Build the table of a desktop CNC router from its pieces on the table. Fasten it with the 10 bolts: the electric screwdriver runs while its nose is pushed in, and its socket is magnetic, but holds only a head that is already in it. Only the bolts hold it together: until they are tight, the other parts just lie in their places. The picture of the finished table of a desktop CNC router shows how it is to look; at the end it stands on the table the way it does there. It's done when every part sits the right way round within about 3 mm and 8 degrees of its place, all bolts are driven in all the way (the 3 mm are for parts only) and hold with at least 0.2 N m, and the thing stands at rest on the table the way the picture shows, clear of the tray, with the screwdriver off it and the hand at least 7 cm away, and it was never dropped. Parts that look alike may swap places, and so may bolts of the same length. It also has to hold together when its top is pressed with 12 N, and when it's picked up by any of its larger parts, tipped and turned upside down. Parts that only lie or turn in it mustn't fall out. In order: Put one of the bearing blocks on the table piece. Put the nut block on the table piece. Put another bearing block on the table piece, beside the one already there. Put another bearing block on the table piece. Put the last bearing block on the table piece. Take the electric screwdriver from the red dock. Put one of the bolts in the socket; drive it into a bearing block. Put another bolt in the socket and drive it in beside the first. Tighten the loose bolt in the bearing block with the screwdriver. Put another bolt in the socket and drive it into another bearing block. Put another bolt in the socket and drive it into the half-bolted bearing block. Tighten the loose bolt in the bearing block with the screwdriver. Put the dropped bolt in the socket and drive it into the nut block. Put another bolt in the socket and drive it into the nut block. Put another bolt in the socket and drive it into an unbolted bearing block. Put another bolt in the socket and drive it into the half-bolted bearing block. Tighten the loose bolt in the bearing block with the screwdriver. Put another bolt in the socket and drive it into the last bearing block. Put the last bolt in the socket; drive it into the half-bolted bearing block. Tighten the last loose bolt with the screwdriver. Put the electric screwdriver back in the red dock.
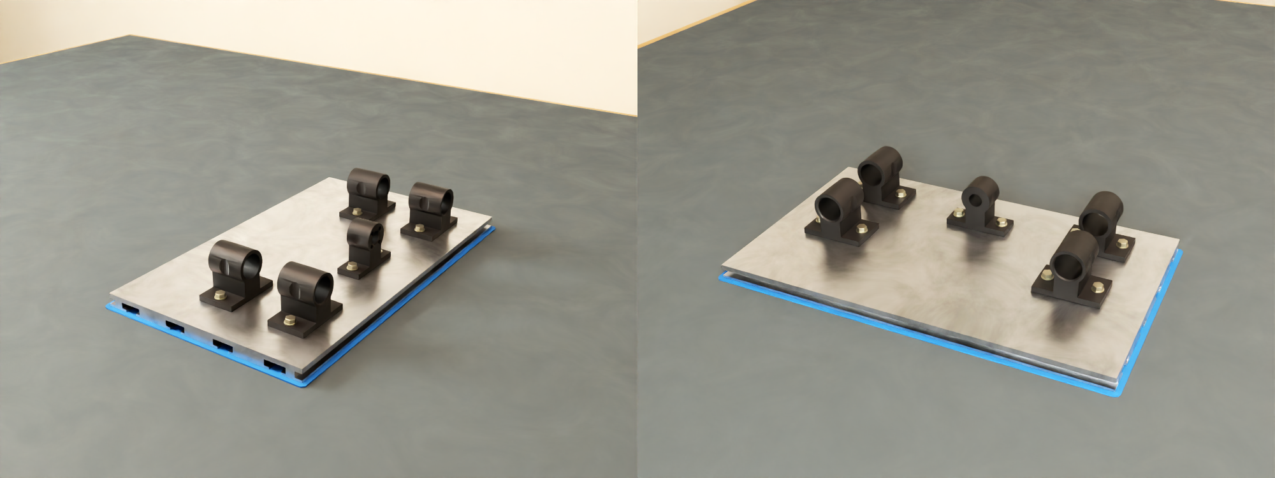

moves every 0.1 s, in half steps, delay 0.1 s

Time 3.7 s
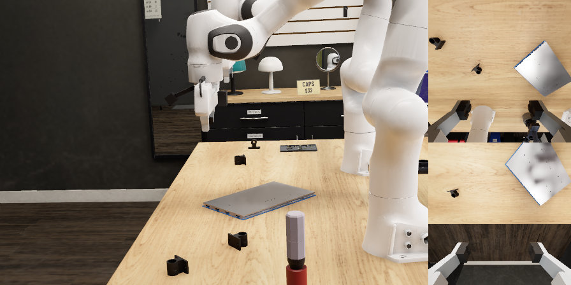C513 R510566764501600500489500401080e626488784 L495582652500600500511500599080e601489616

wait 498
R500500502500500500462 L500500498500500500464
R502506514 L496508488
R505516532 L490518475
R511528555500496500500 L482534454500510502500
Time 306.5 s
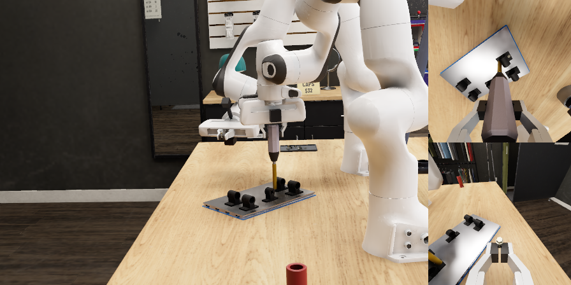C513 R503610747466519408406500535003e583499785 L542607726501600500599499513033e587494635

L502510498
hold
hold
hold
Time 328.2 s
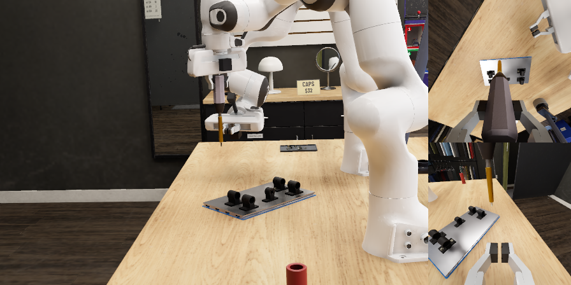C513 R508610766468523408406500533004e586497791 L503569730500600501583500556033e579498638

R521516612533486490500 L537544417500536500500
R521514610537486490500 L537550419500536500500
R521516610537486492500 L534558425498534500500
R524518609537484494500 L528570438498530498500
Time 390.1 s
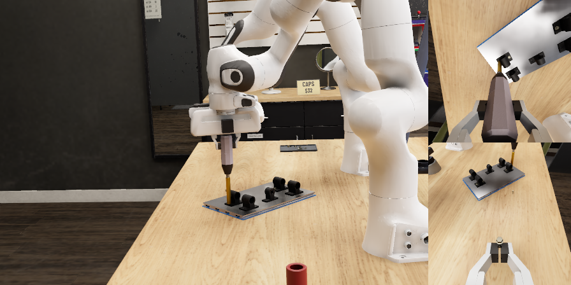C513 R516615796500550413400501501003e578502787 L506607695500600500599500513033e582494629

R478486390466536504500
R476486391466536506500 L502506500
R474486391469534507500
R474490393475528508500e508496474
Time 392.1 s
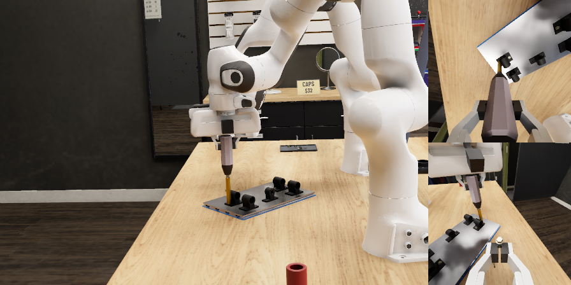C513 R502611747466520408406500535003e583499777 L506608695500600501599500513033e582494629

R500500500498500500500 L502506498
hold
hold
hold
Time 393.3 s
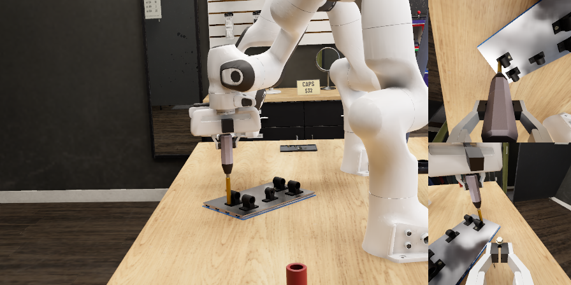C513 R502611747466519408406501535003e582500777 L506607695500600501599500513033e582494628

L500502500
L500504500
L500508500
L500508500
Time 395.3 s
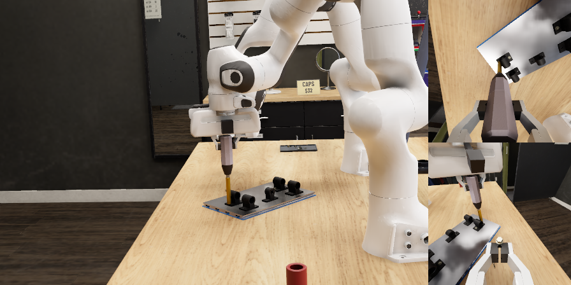C513 R502611747466519408406501535003e583500777 L506608695500600501599500513033e581494629

hold
hold
hold
hold
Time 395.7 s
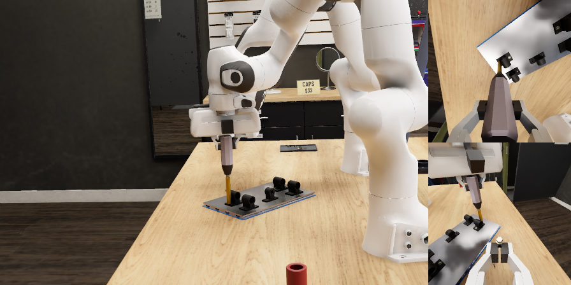C513 R502611747466519408406501535003e582500777 L506608695500600501599500513033e581494629

hold
hold
hold
L500502498
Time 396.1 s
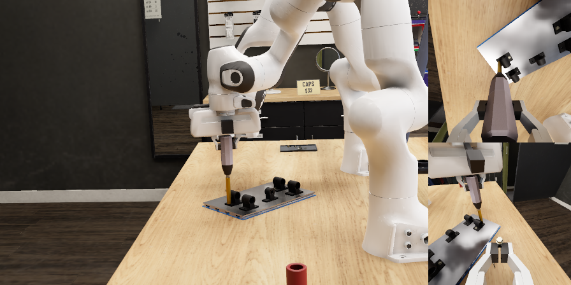C513 R502611747466519408406501535003e582500777 L506608695500600501599500513033e581494629

L502500498
L500498500
L500498500
hold
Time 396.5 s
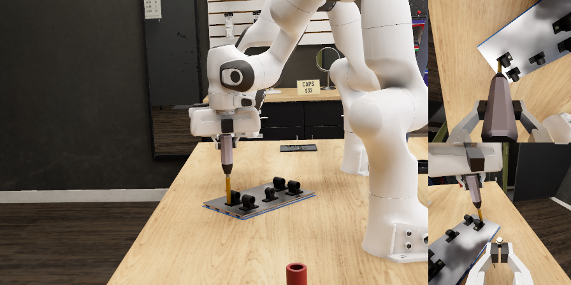C513 R502611747466519408406501535003e582500777 L506607695500600500599500513033e582494629

hold
L500504500
L502506500
L502508500
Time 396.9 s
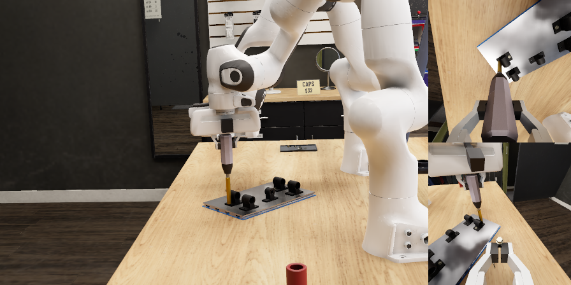C513 R502611747466519408406501535003e583500777 L506607695500600500599500513033e582494629

L502508500
L500508500
hold
hold
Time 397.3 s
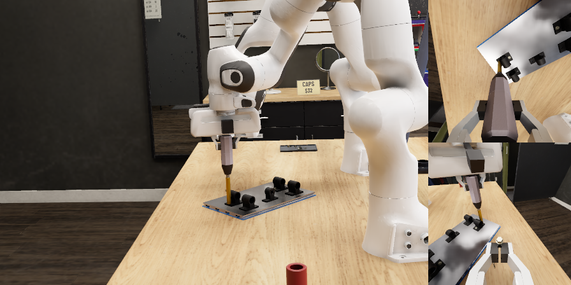C513 R502611747466519408406501535003e583500777 L506608695500600501599500513033e581494629

hold
hold
hold
hold
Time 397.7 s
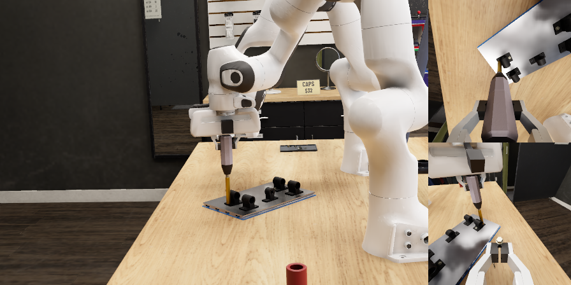C513 R502611747466519408406501535003e583500777 L506608695499600500599501513033e581494629

hold
hold
hold
L502506500
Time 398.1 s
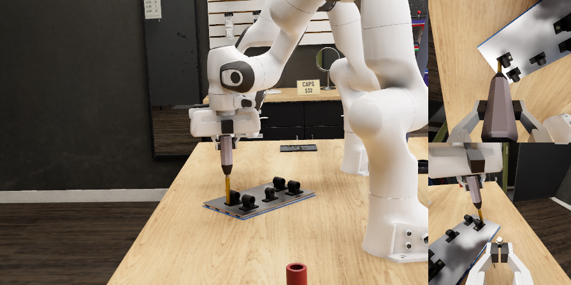C513 R502611747466519408406501535003e582500777 L506608695499600501599500513033e582494629

hold
hold
hold
hold
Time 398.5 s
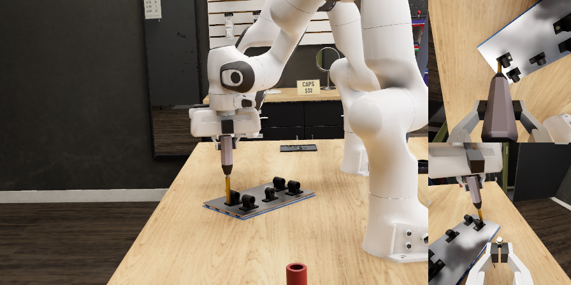C513 R502611747466519408406501535003e582500777 L506608695500600501599500513033e581494629

hold
hold
hold
hold
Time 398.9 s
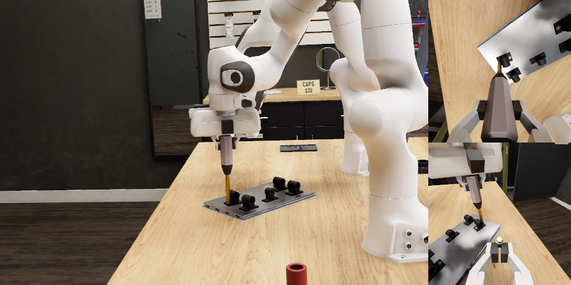C513 R502611747466519408406501535003e583500777 L506608695499600501599501513033e581494629

L502506500
hold
hold
hold
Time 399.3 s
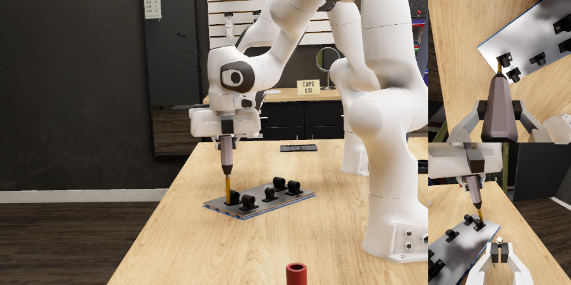C513 R502611747466519408406501535003e583500777 L506608695499600501599500513033e581494629

hold
hold
hold
hold
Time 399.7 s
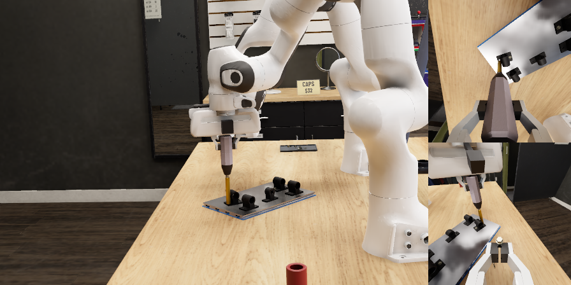C513 R502611747466519408406501535003e583500777 L506608695499600500599501513032e581494629

hold
hold
hold
hold
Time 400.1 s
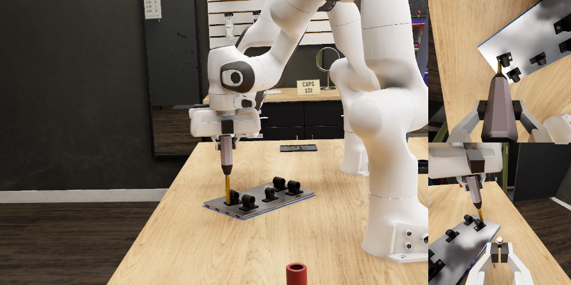C513 R502611747466519408406501535003e583500777 L506608695499600501599501513033e581494629

hold
hold
hold
L502510500
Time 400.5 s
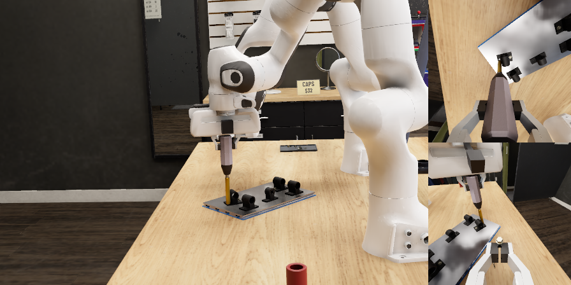C513 R502611747466519408406501535003e582500777 L506608695499600501599501513033e581494629

L502508498
hold
L502506500
hold
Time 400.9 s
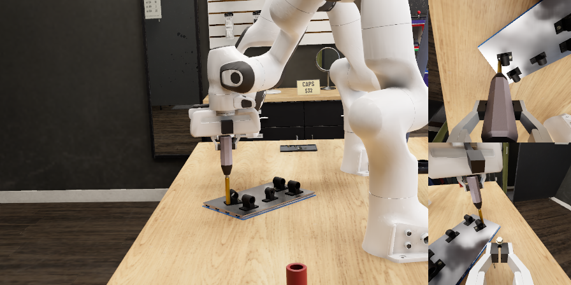C513 R502611747466519408406501535003e583500777 L506608695499600501599501513033e581494629

hold
hold
hold
hold
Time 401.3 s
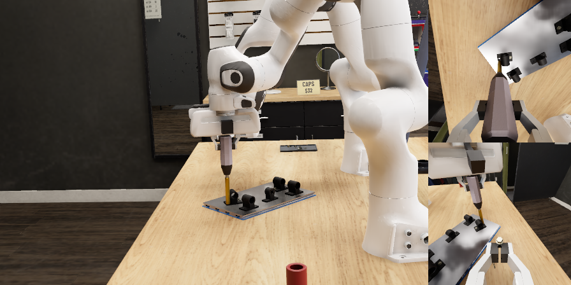C513 R502611747466519408406501535003e583500777 L506608695499600500599501513033e581494629

hold
hold
hold
hold
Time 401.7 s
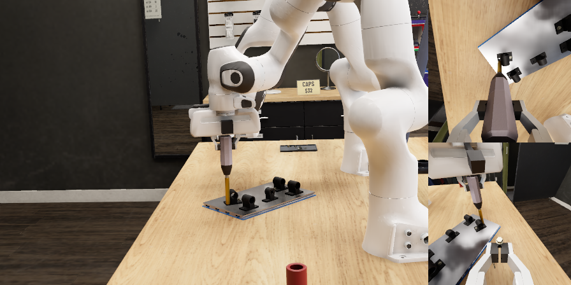C513 R502611747466519408406501535003e583500777 L506608695499600500599501513033e581494629

hold
hold
hold
hold
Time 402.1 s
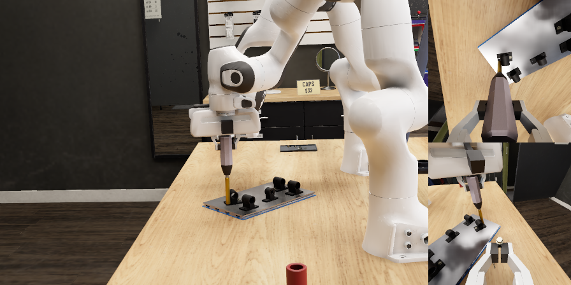C513 R502611747466519408406501535003e582500777 L506608695499600500599501513033e581494629

hold
hold
hold
hold
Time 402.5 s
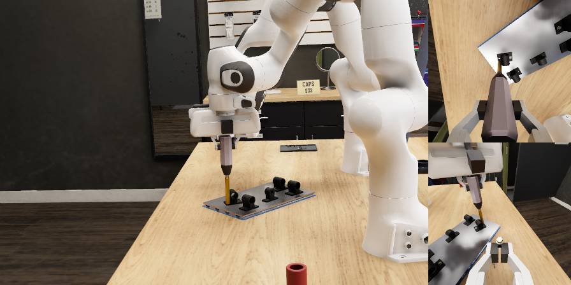C513 R502611747466519408406501535003e582500777 L506608695499600501599501513033e581494629

hold
hold
hold
hold
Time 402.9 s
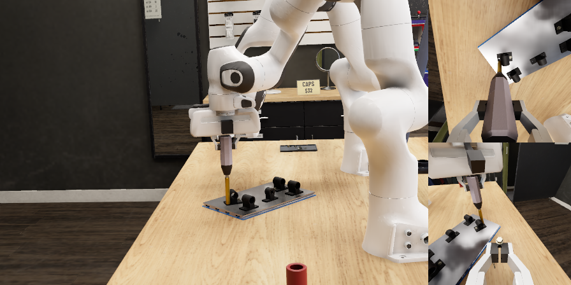C513 R502611747466519408406501535003e583500777 L506608695499600501599501513033e581494629

hold
hold
hold
hold
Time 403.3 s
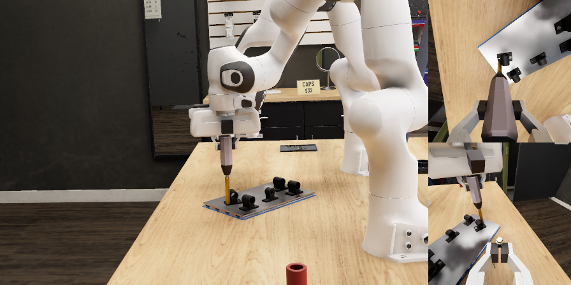C513 R502611747466519408406501535003e582500777 L506608695499600501599501513033e581494629

hold
hold
hold
hold
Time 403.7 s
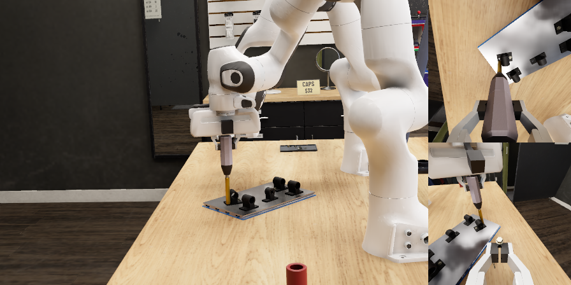C513 R502611747466519408406501535003e582500777 L506608695499600501599501513033e581494629

hold
hold
hold
hold
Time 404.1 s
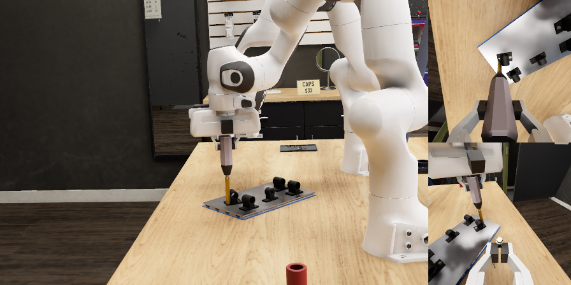C513 R502611747466519408406501535003e582500777 L506608695499600500599501513033e581494629

hold
hold
hold
hold
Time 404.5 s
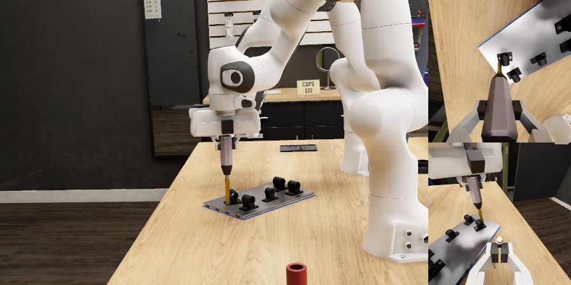C513 R502611747466519408406501535003e582500777 L506608695499600500599501513033e581494629

hold
hold
hold
hold
